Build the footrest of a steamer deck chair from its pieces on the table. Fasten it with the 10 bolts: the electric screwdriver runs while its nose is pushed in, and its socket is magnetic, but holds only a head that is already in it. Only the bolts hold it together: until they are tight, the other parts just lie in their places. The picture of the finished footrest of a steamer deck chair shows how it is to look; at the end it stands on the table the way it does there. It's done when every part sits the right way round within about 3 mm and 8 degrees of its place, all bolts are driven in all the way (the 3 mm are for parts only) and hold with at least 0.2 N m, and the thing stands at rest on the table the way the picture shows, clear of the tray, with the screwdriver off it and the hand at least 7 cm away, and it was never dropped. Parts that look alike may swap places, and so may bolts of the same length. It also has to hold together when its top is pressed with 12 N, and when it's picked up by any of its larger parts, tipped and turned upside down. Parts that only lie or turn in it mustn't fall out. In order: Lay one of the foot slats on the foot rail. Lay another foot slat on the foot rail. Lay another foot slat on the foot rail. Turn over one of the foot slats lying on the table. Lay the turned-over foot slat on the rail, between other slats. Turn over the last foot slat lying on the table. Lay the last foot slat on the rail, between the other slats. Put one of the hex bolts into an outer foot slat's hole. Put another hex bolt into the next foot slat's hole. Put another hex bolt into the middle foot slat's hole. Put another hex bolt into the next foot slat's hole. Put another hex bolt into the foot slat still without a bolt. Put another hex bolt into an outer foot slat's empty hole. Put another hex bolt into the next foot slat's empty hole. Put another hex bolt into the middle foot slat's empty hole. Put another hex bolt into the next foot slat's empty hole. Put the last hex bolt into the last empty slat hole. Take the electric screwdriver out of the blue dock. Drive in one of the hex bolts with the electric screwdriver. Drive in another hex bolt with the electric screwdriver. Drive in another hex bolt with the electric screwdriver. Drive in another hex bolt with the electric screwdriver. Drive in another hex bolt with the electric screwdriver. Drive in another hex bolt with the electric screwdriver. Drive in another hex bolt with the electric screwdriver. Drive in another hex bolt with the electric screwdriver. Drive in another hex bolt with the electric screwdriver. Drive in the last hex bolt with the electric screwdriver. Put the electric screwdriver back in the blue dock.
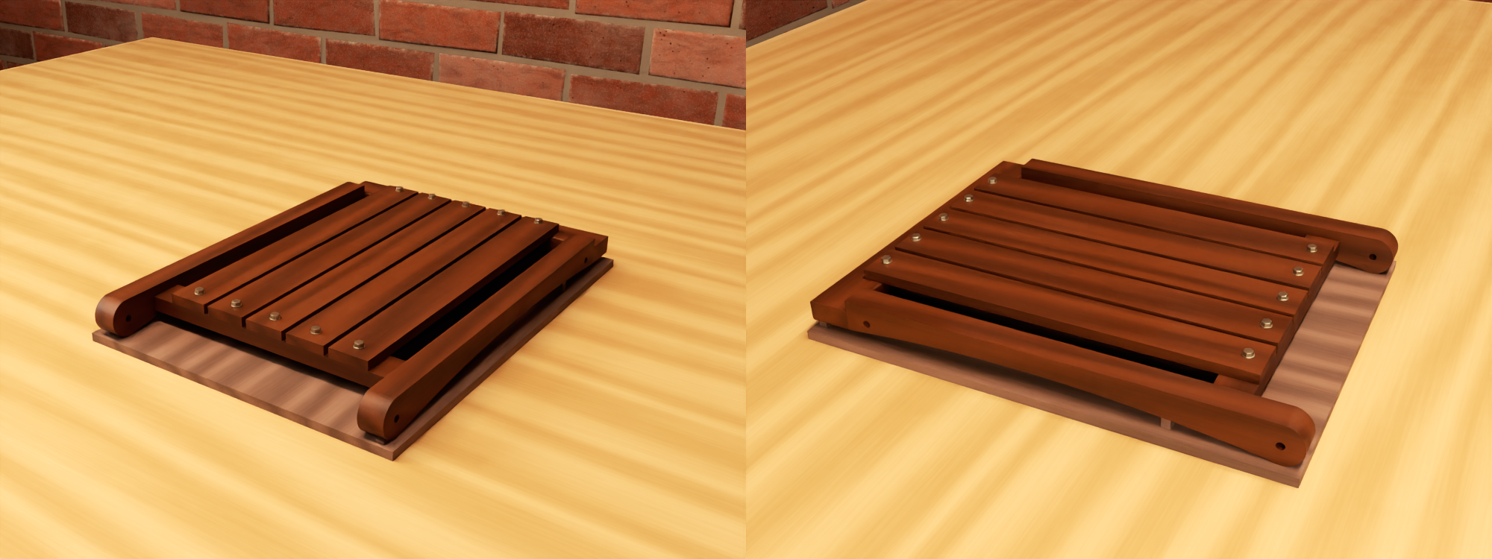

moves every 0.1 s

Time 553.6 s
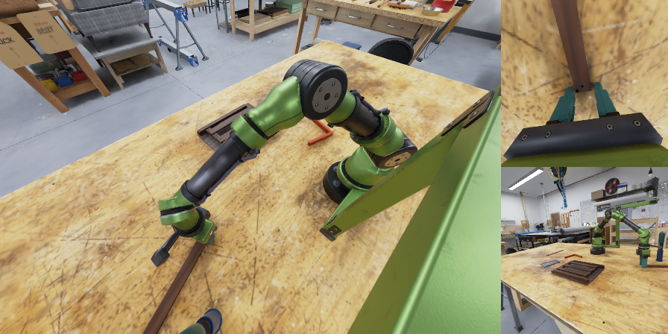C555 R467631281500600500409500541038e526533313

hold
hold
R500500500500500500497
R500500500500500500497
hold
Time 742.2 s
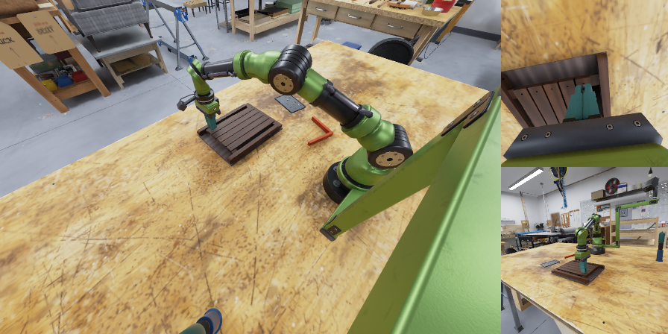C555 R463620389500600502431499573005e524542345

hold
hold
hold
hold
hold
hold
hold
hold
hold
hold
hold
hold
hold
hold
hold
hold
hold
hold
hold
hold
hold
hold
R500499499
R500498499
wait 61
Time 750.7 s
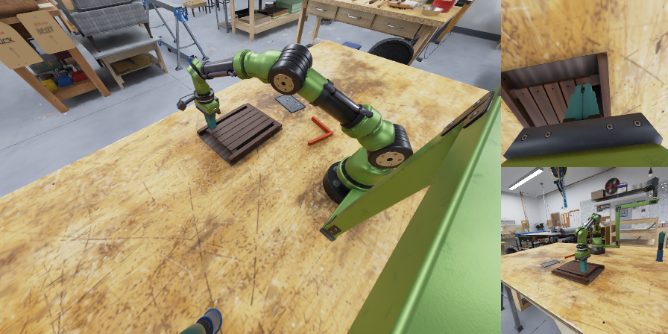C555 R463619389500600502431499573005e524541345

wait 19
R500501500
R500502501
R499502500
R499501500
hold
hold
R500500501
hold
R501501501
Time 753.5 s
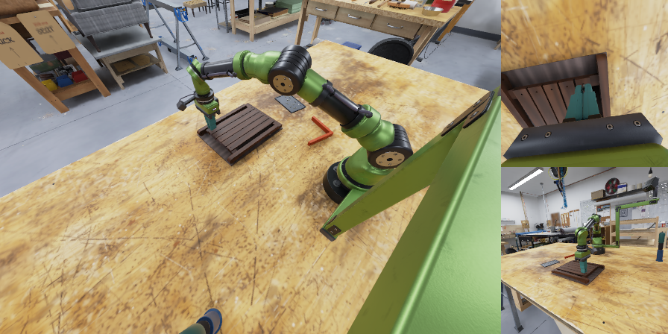C555 R462620389500600502431499573005e524542345

R502501500
hold
R500502499
R500504499
R499505499
R499507499
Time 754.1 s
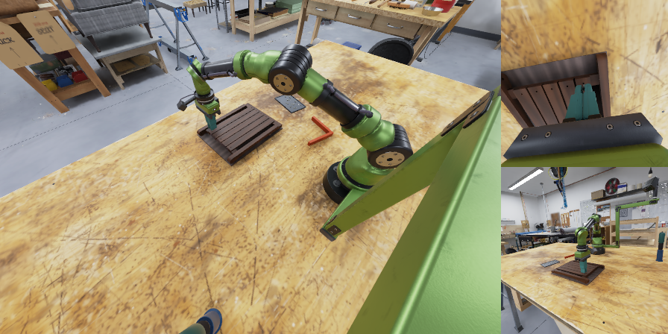C555 R463620389500600502431499573005e524542345

R500500500
hold
hold
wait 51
R500498500
hold
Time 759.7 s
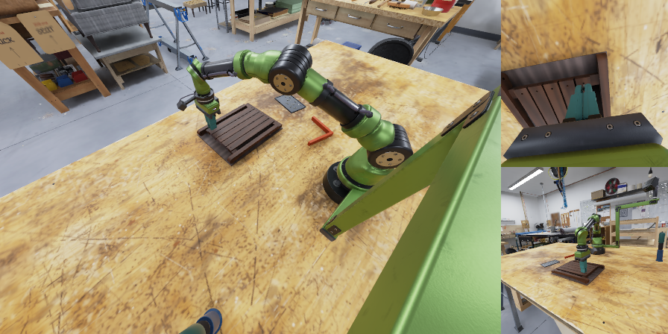C555 R463619389500600502431499573005e524542345

hold
hold
hold
hold
hold
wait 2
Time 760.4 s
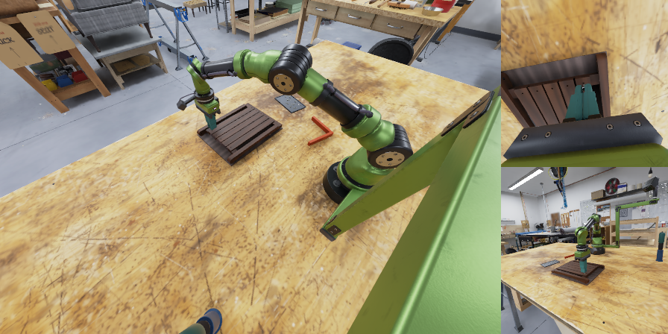C555 R463619389500600502431499573005e524542345

hold
hold
hold
hold
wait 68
R500501499
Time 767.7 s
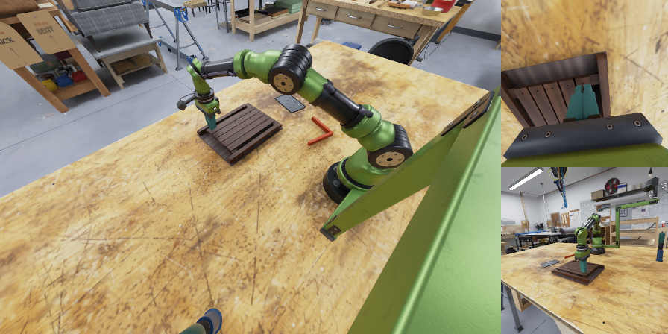C555 R463619389500600502431499573005e524542345

R499502499
R499502499
hold
R500501499
R500501500
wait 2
R501501501
hold
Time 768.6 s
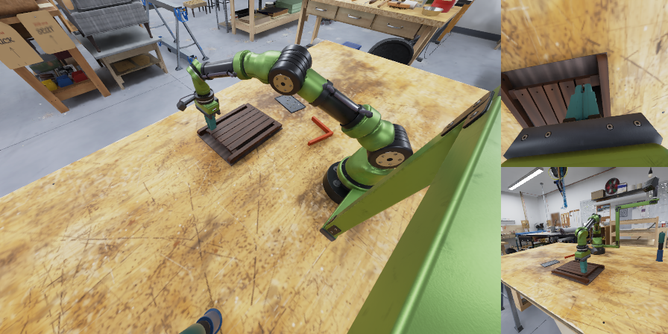C555 R463620389500600502431499573005e524542345

R501501500
R501502500
R500504500
R500506500
R500500500
hold
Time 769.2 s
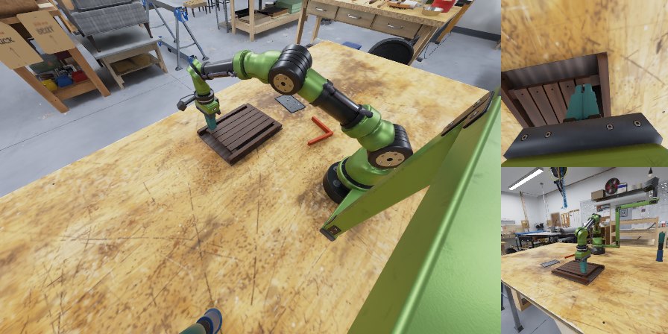C555 R463620389500600502431499573005e524542345

hold
hold
hold
hold
hold
hold
hold
hold
hold
hold
hold
hold
hold
hold
hold
hold
hold
hold
hold
hold
hold
hold
hold
hold
hold
hold
hold
hold
hold
hold
hold
hold
hold
hold
hold
hold
hold
hold
hold
hold
hold
hold
hold
hold
hold
hold
hold
hold
hold
hold
hold
hold
R500499500
R500498500
R500498500
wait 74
R500501500
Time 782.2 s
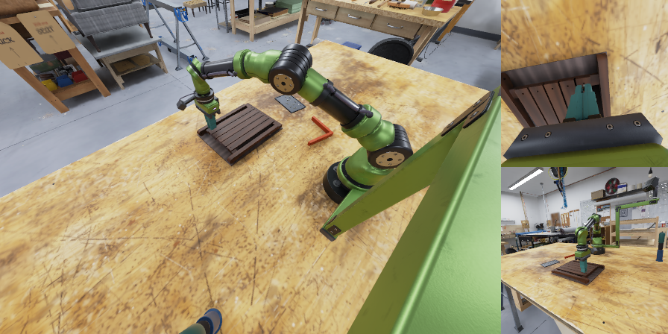C555 R463619389500600502431499573005e524541345

R500502500
R500502500
R500502500
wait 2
R500501501
hold
R501501501
R501502500
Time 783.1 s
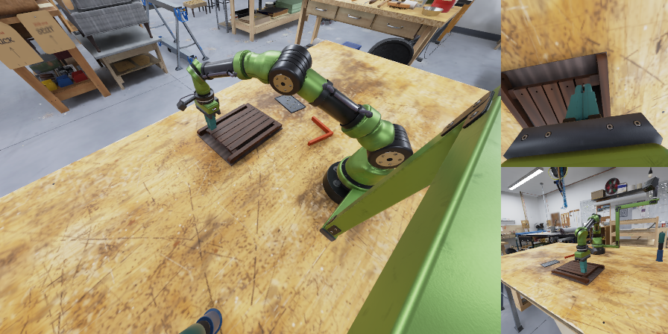C555 R463620389500600502431499573005e524542345

hold
R500503499
R500505500
R500506500
R500500500
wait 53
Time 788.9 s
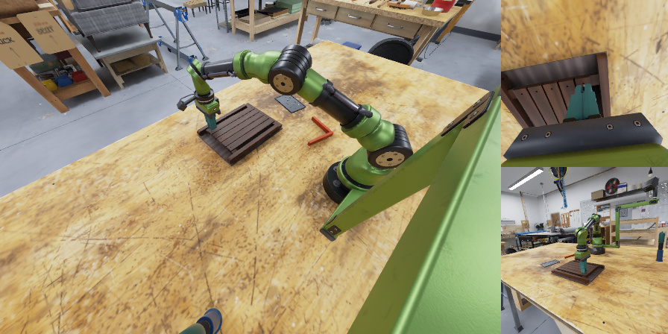C555 R463620389500600502431499573005e524542345

R500498499
hold
hold
hold
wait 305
R499500499
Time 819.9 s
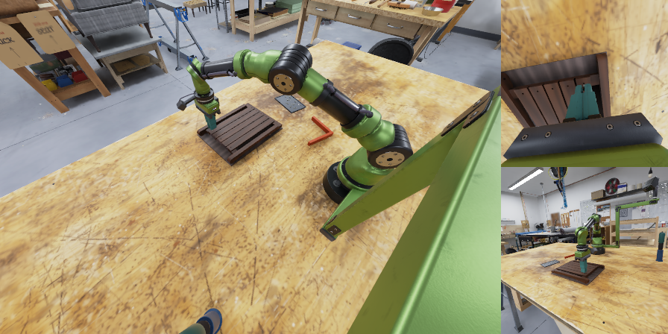C555 R463619389500600502431499573005e524541345

R498500498
hold
R499501500
R500502500
hold
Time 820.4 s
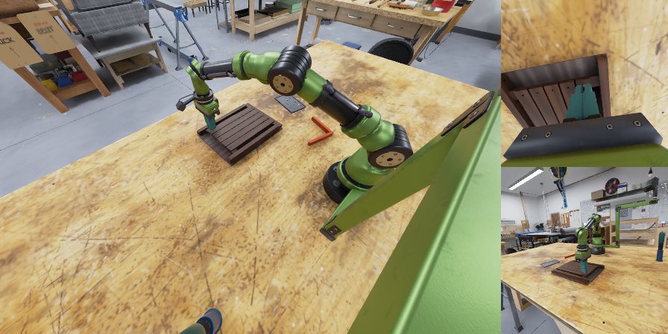C555 R462620388500600502431499573005e524542345

R500501499
hold
R499501500
R500501501
hold
R501500500
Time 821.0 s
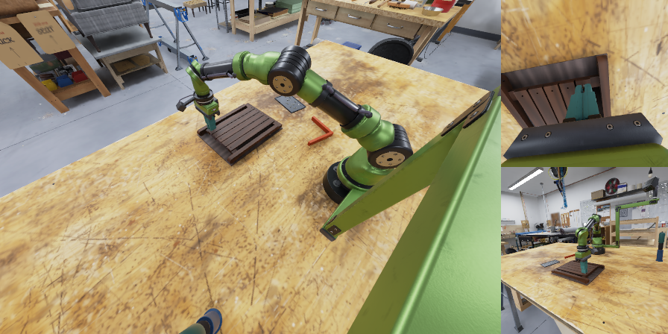C555 R462620388500600502431499573005e524542345

hold
R500501499
R500503500
R500504500
R500504501
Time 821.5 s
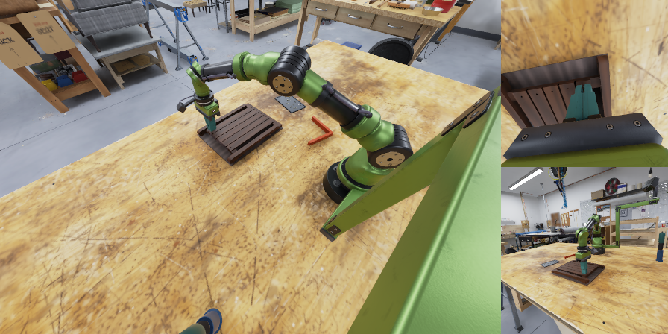C555 R462621388500600502431499573005e524542345

R500503501
hold
hold
R500500500
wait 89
R500500500500500500514
R500500500500500500508
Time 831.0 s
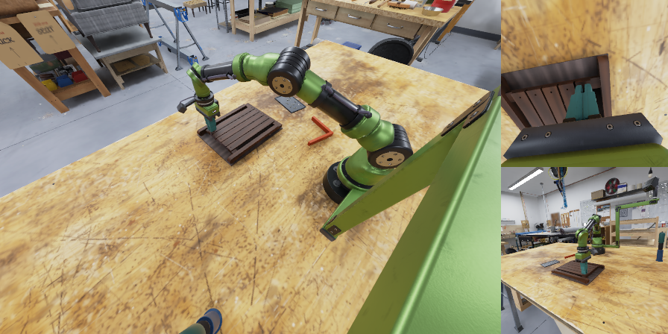C555 R462622388500600502431499573005e524543345

hold
hold
hold
hold
R500499500
R502492502500499500500
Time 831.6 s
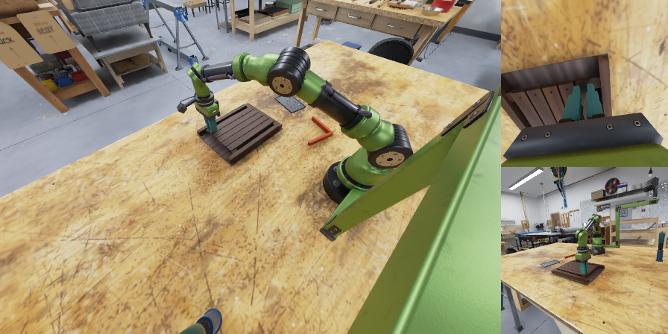C555 R462622388500600502431499573013e524543345

R507484505500497500500
R519484513500490500500
R531488522500482500500
R538494529500475500500
R540498531500471500500
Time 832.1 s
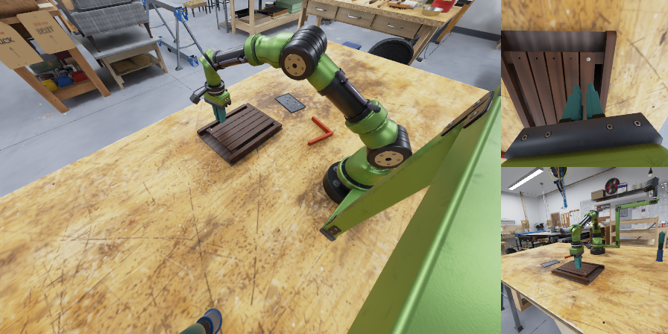C555 R474615397500600502416499554013e531533349

R540500531500469499500
R538501529500468499500
R536501527500468500500
R535501526500468500500
R534501526500468500500
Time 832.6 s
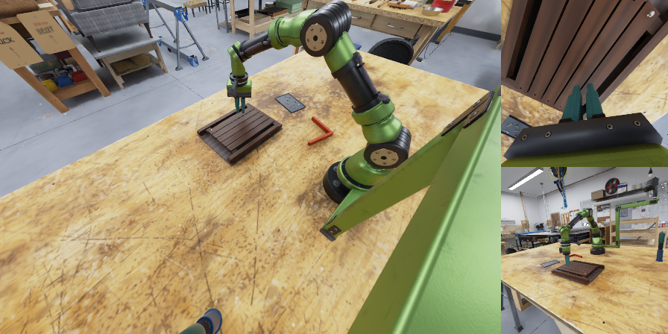C555 R492616411499600502400499504013e542527358

R534501525500468499500
R534501525500469499500
R534502525500469500500
R535502524500468500500
R535501524500468499500
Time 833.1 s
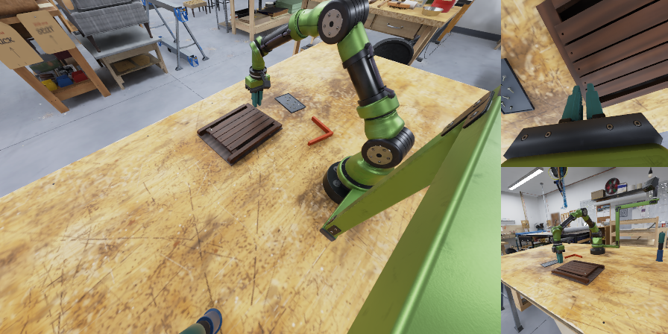C555 R511617424499600501414500449013e553525367

R534500525500468499500
R534501525500468500500
R536501525500468500500
R538501526500468500500
R539502528500468500500
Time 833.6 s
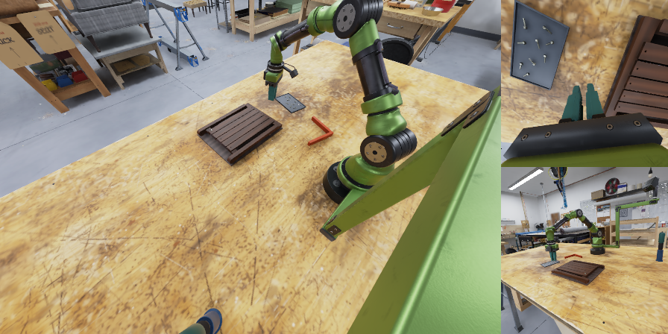C555 R532617438500600500463500407013e564526376

R539504529500469500500
R538507528500472500500
R534510525500476500500
R526515519501482499500
R516519512501487500500
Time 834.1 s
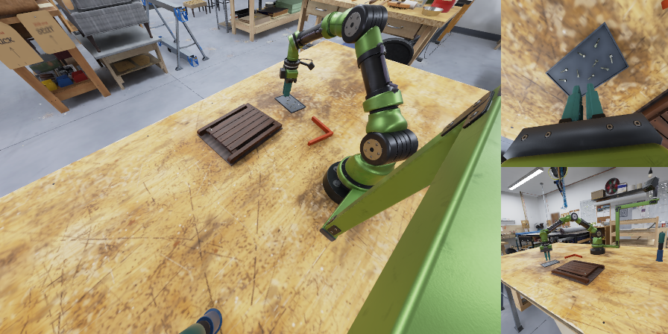C555 R550621452500600500509500400013e574533385

R508519506500493500500
R502515502
R500508500
hold
R500500500
